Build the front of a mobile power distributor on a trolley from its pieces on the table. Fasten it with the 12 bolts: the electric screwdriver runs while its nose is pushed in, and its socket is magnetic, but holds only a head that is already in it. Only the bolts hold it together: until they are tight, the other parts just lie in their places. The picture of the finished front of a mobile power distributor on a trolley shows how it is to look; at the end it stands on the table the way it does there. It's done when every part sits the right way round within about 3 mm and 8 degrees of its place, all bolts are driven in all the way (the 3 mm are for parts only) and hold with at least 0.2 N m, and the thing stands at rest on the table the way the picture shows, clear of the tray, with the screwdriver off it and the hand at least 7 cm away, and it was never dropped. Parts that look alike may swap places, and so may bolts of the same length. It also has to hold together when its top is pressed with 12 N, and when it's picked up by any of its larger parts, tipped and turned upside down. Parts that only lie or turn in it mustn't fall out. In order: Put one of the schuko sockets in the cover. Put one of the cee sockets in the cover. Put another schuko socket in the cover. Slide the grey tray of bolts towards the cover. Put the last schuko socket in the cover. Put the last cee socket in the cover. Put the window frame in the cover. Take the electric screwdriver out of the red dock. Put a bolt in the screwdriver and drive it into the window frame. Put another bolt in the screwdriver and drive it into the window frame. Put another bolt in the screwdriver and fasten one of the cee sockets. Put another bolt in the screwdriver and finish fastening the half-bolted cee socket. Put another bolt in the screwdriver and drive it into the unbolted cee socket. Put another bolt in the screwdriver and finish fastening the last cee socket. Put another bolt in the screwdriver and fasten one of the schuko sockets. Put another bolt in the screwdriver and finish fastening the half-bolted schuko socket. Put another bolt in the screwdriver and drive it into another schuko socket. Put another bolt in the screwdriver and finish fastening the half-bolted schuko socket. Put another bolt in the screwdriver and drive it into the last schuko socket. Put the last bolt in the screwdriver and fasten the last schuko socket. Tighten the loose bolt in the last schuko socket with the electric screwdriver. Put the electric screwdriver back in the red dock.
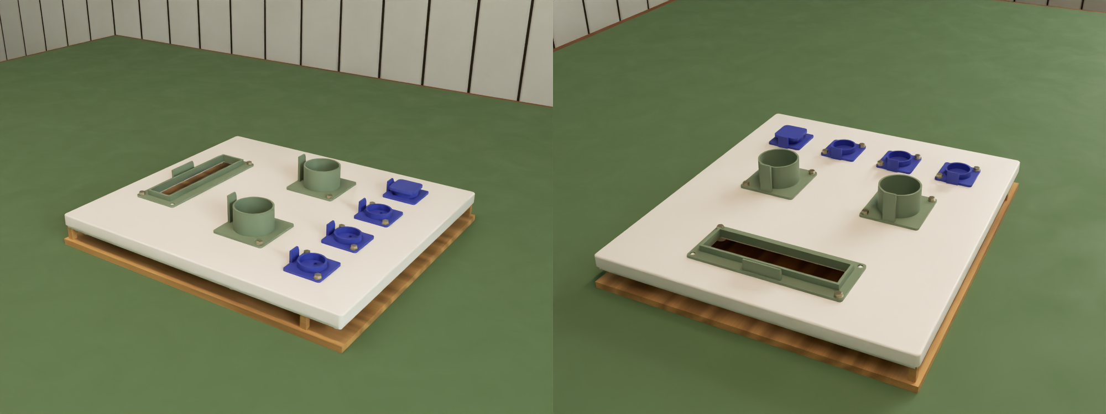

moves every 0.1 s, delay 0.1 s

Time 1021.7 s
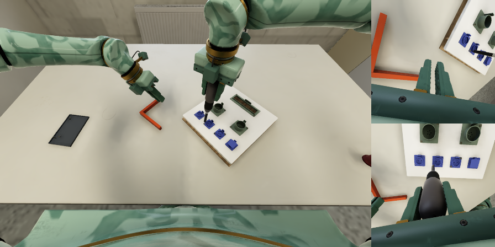C558 R516581326500600500581500442034e585514302 L468601337549587499582454466009e393525296 E500558

L445502487479460510500
L446501487481459510500e474493476
L446501487482459510500e472502474
L445501486483458509500e472506472
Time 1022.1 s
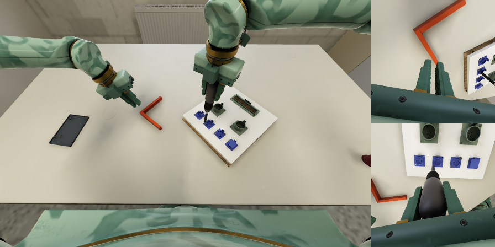C558 R516581326500600500581500442034e585514302 L447600333537593499588465532009e381522286 E500558

L445501487484457509500e474506472
Re500500500 L446499488486457510500e477506471
L446500487487457510500
L446499487489457509500e482507472
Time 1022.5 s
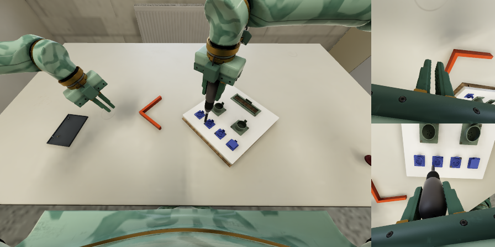C558 R516580326500600500581500442034e585514301 L426600330525597500552487584009e371524272 E500558

Re500500500 L445502487489456509500
L445503489490455509500e486508473
L446503488493456509500
L447510485494457509500
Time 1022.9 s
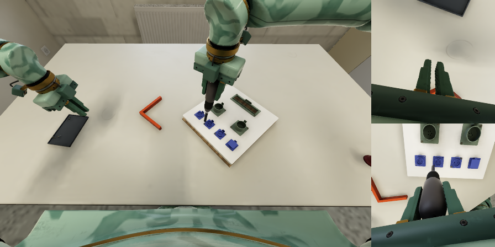C558 R517580325500600499581499442034e585513302 L402601327514599499490502600009e364527260 E500558

L448513488495458508500
L451520488496460508500
L455526489497463507500
L463529490498470506500
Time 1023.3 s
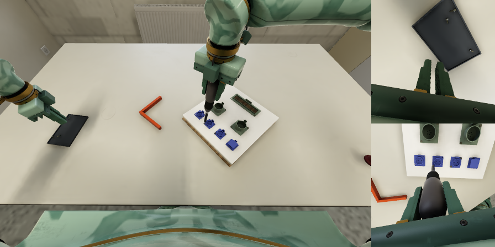C558 R517579325500600500581500442034e586513302 L380609325504600499436503577009e362531253 E500558

L473528492499477505500
L483524496500486504500
L491518498500493502500
L497510499
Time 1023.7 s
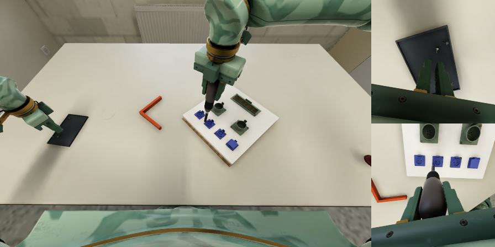C558 R517579325500600500581500442034e586513302 L370620323499600498420501559009e362534254 E500558

hold
hold
hold
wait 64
L499500499501499500500
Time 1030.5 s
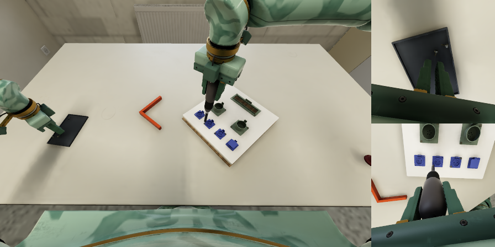C558 R517579325500600500581500442034e585513302 L370621323499600498419500559009e362534254 E500558

L498503497501498500500
L497505495500497500500
L497507495500496500500
L497507496500497500500
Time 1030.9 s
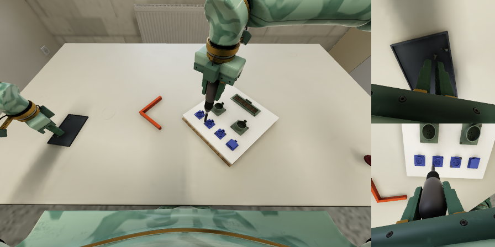C558 R517579325500600500581500442034e585513302 L369623322499600499417500556009e362535253 E500558

L498506498
L500504499
hold
hold
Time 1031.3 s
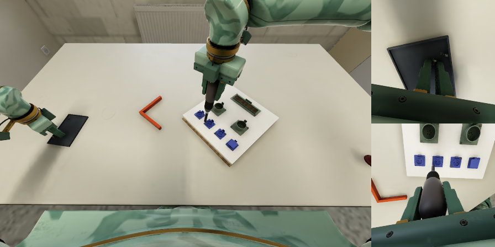C558 R516579325500600500581500442034e585513302 L369625321499600498416500555009e362535253 E500558

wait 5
L500500500500500500503
L500500500500500500503
L500500499500500500495
hold
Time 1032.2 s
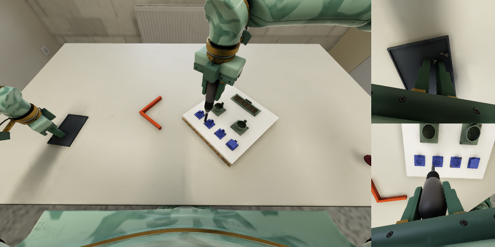C558 R516579325500600500581500442034e585513302 L369625321499600498416500555004e362535253 E500558

hold
L499500499
hold
L498500498
L498500498500500500495
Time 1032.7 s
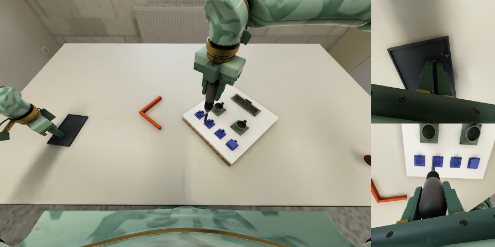C558 R516579325500600500581500442034e585513302 L368625321499600498416500555004e361535253 E500558

hold
hold
hold
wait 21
L503494499500502500500
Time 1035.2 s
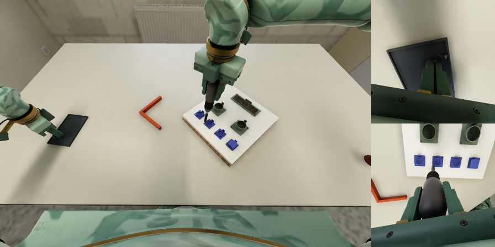C558 R516579325500600500581500442034e585513302 L368625321499600498416500555001e361535253 E500558

L506485499499507498500
L513474499499515496500
L520467498498523493500
L527462497497532491500
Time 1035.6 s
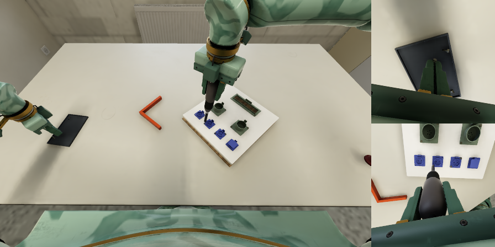C558 R517579325500600500581499442034e586513302 L373617320503600497426504567001e361534250 E500558

L532460497497539488500
L536464497498542486500
L537471497500543485500
L537481497502543483500
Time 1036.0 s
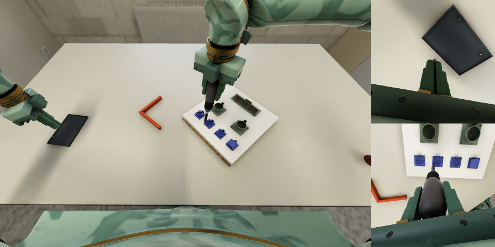C558 R516579325500600500581499442034e585513302 L388602317516598489476515596001e361531252 E500558

L537490497503543482500
L537495498505542481500
L536497499507541480500
L536497501509540478500
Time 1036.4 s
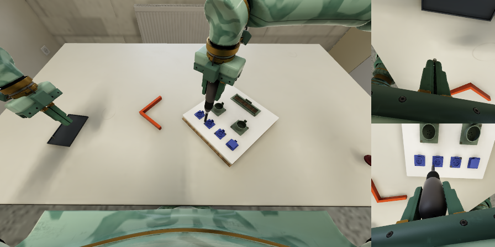C558 R516579325500600500581499442034e585513302 L405596314531593479542507591001e364530259 E500558

L536497503510539477500
L535498505512538476500
L535498506513537475500
L536498505515535474500e513503522
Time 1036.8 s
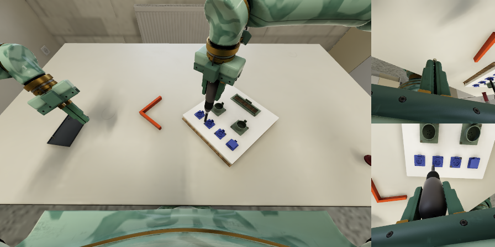C558 R516579325500600500581500442034e585513302 L419595313546583469582474551001e368532269 E500558

L537497505516533474500
L538497504518532473500
L538499503519531472500
R497492499 L538498502520529470500
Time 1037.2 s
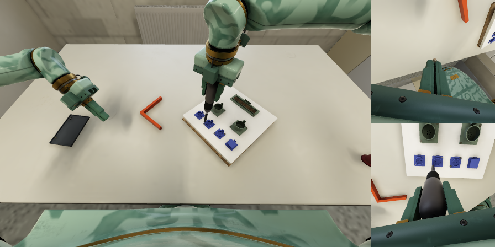C558 R517581326500600500581499442034e585514302 L432596315559570461576435498001e374537279 E500558

R494483497 L538497500521528469500
R487476493 L538496497523526469500
R479472489 L537497496524524469500
R470472485 L537499495524522468500
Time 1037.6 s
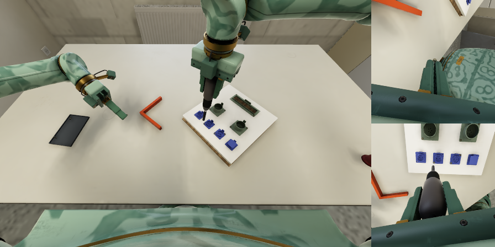C558 R512574324500600500581499442034e581509302 L447596314570554454530419450001e379544284 E500558

R462474481 L537500493525520467500
R457477479 L536503491526518466500e511522507
R455479478 L535505489527517466500
R458481479 L533508488526515467500
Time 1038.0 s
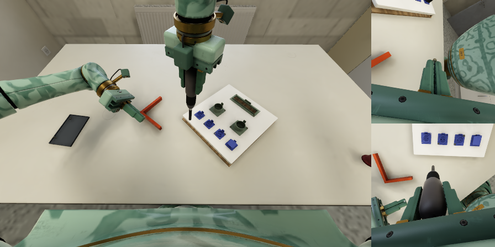C558 R496563316501600500581499442034e565503303 L462599312578536448474443422001e385553288 E500558

R462482481 L529508488525512468500
R470488485500500501500 L524508488521509473500
R479496489 L519506490517506479500
R489503494 L512503493511504487500
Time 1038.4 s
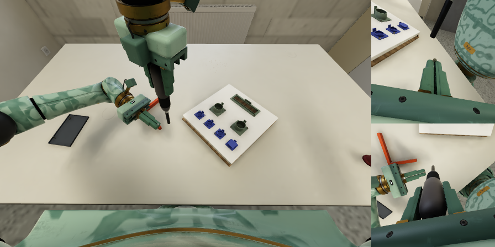C558 R481557309500600499581499442034e553500302 L475604309580519444445489417001e391563288 E500558

R495506498
R499505499 L500500499501500499500
hold
hold
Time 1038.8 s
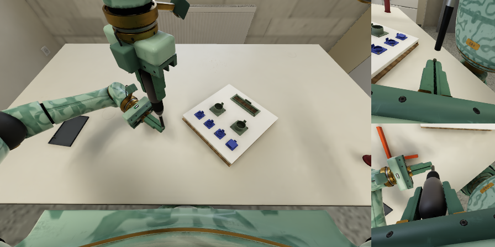C558 R478560308500600499581500442034e552501302 L477605308581517443443499418001e391565287 E500558

hold
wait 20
R499499500
R499501500
R499502500
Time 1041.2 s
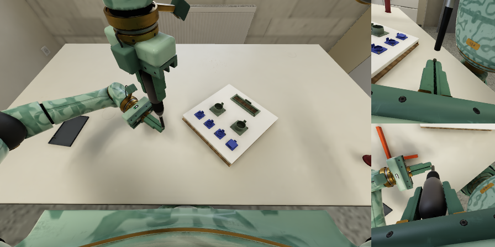C558 R478560308500600499581500442034e552502303 L477605308581517443443499418001e391565287 E500558

R498503501
R498503501
R498503501
R498503500
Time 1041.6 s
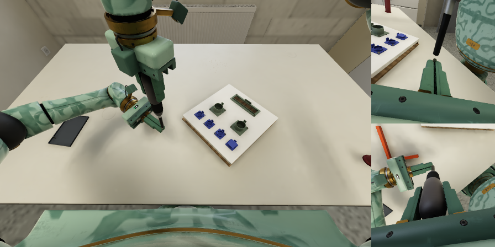C558 R478562309500600499581500442034e551503303 L477605308581517443443499418001e391565287 E500558

R498502500
R499501500
R499501500
R500501500
